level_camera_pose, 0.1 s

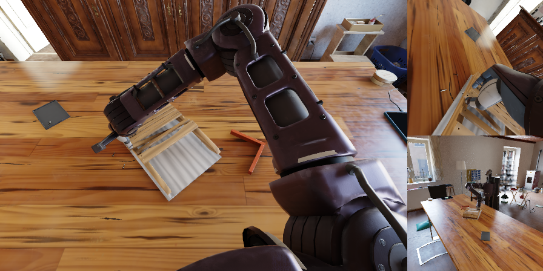R -236 448 309, 1 100 -3, -70 3 71, 13, tips 12 21 105, 13 57 105, 5 36 62, -9 34 56, -18 33 50. Base. Head -24 53. Camera 546, 0 80 60, 100 0 0
R441612327501600497430503571013t500500500i500500500m500500500r500500500l500500500 B500500500 E500500

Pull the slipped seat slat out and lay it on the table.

R441614327502600497429504571013
